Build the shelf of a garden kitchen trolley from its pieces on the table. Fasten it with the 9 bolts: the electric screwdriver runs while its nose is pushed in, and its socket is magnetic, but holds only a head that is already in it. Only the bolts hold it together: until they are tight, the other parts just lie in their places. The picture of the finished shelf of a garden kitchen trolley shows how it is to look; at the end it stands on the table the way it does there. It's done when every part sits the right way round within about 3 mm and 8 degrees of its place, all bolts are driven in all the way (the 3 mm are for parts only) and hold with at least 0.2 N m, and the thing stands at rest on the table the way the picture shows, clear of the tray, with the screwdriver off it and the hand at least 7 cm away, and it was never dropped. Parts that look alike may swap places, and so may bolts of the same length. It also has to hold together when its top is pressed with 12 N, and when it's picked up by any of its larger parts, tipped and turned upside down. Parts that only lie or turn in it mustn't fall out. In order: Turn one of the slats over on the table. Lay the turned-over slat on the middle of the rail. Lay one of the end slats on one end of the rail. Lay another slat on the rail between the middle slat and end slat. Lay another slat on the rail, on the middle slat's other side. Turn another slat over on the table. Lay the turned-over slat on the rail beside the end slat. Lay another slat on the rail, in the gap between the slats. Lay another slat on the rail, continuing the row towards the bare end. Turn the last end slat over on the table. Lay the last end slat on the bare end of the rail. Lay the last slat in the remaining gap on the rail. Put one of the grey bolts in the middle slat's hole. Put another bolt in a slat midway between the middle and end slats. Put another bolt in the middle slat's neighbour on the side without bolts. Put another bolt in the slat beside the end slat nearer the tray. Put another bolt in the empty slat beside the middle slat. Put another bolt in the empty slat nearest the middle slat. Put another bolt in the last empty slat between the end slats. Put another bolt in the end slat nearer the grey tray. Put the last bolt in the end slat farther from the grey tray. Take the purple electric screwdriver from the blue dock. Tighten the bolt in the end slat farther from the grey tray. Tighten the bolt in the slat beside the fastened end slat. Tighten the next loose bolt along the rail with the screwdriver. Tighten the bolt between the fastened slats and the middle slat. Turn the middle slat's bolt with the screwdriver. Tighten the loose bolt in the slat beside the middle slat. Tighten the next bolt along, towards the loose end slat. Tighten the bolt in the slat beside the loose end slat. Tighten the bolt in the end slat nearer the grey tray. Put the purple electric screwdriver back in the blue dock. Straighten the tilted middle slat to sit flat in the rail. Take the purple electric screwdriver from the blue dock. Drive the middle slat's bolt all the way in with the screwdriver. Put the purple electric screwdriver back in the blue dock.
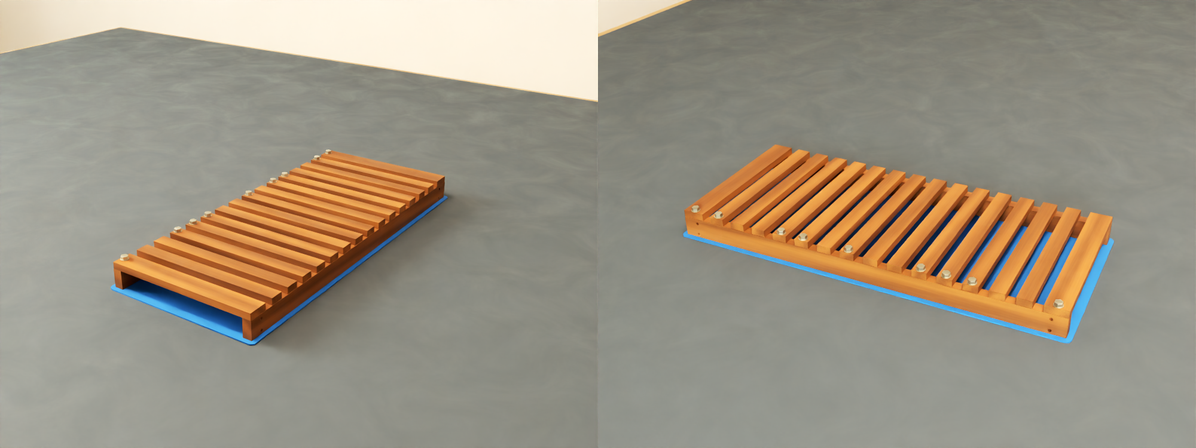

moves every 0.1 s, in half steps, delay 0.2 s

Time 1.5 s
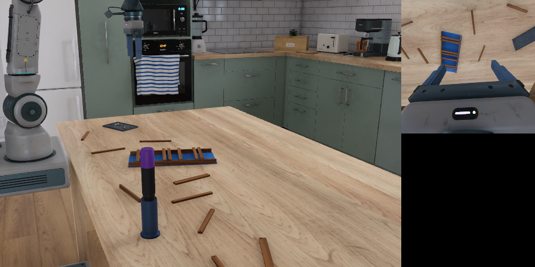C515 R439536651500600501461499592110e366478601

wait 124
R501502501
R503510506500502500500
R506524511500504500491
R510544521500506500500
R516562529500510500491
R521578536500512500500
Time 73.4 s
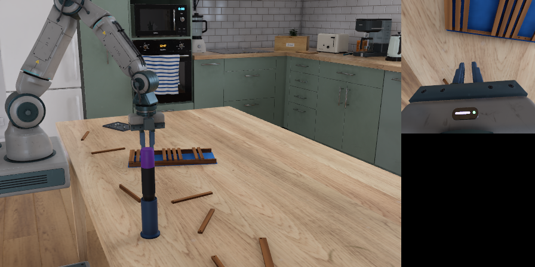C515 R460609583501600500593499535021e403491608

R560526419500480500500
R557530422499482499504
R551530432499484499500
R542528444500486500500
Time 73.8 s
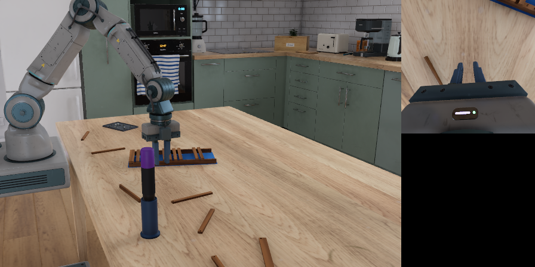C515 R473614566501600500587499549028e417499600

R530520460500490500500
R521514475500494497500
R510506490
hold
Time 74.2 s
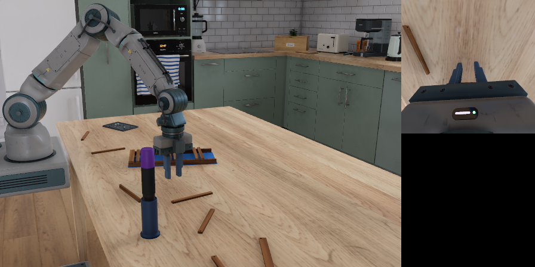C515 R481619555501600500582499557028e424506593

hold
hold
hold
hold
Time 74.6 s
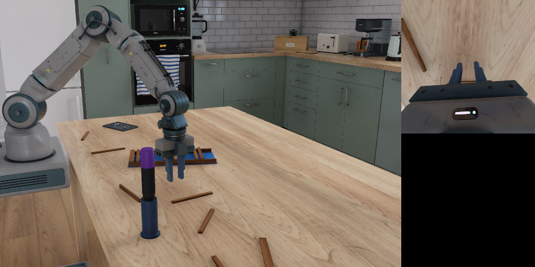C515 R482619554502600500582498557028e424506593

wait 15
R489500497
R473502494
R450502486
R430504478
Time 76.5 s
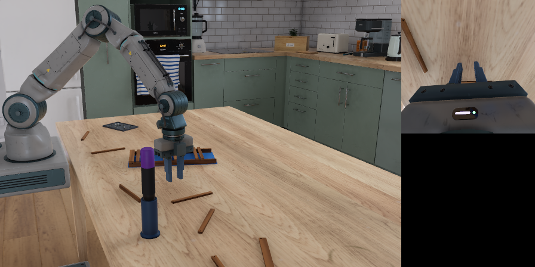C515 R479620554502600500582498557028e423505593

R419504472
R416502472
R416502472
R416504472
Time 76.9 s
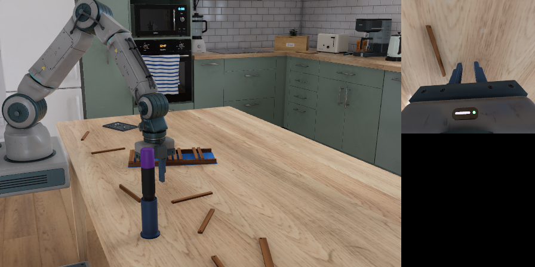C515 R463620549502600500582498557028e416499589

R429510476
R447514483
R469516489
R486520495
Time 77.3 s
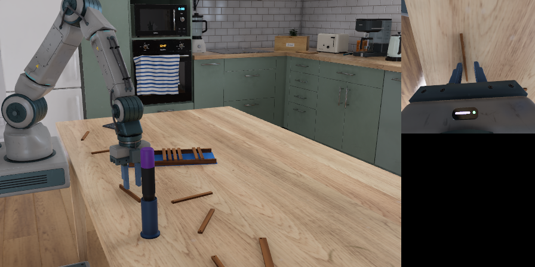C515 R448622544502600500582498557028e410495584

R497518497
R498510496
R494502494
R491500495
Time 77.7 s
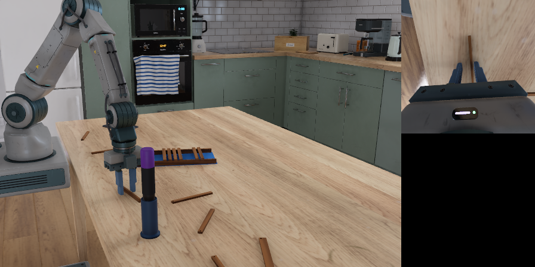C515 R446625543502600500582498557028e411496582

R493500496
R494500497
R496500499
hold
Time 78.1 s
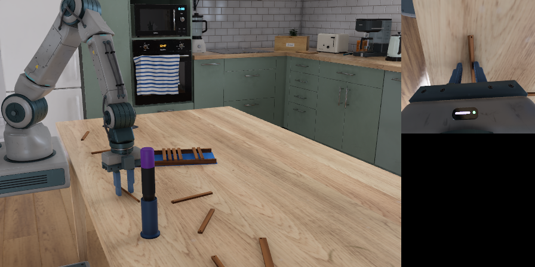C515 R445625542502600500582498557028e411496582

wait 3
R500498500
R501496499
R507492496500500500503
R514486494
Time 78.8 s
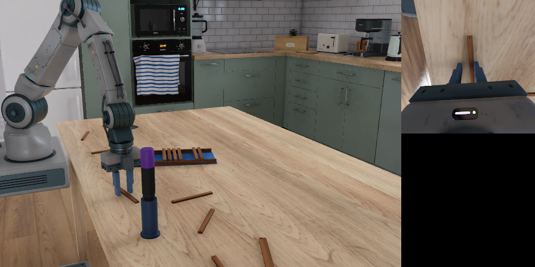C515 R445625542502600500582498557028e411496582

R520484491500500500495
R518486490
R514490491
hold
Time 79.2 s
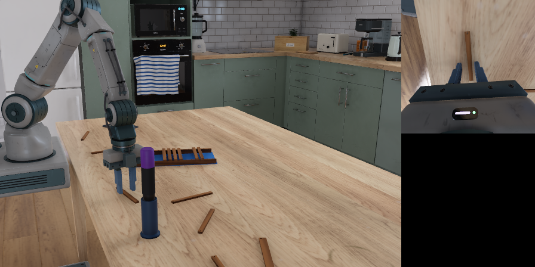C515 R448622540502600500582498557026e411496582

hold
R500500500
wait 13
R500500500500500500503
R503504497
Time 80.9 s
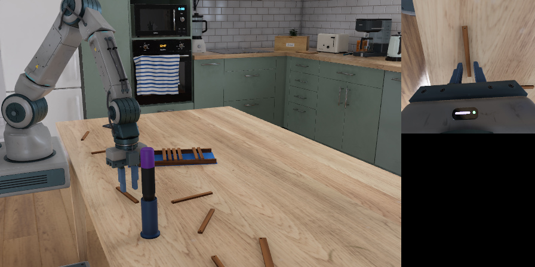C515 R449622540502600500582498557026e411496582

R504510493500500500494
R507518490
R508524488
R508524491
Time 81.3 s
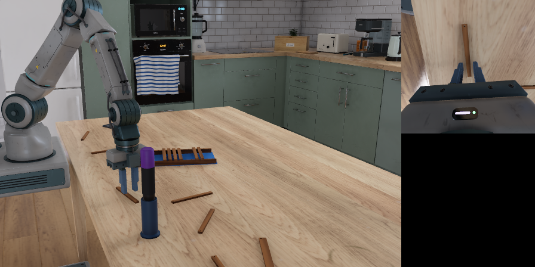C515 R450624538502600500582498557023e413497581

R503518497
R500510500
R499506499
hold
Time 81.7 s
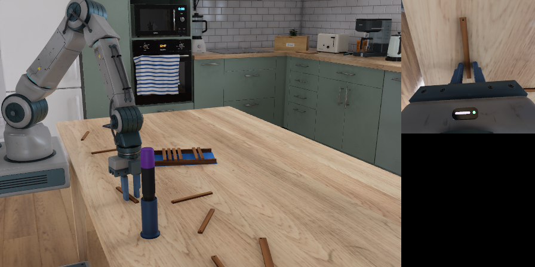C515 R451627537502600500582498557023e415500579

R500506500
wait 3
R500504500
R500500500
R500496500500500500500
hold
R500496500
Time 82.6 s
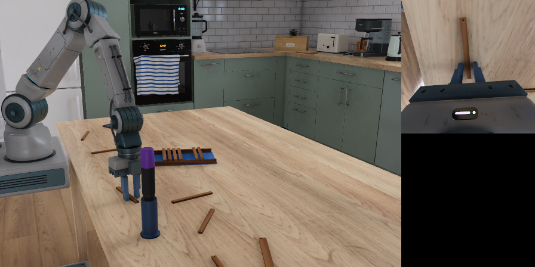C515 R451627537501600500582499557023e415500579

hold
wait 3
R500500500500500500486
hold
hold
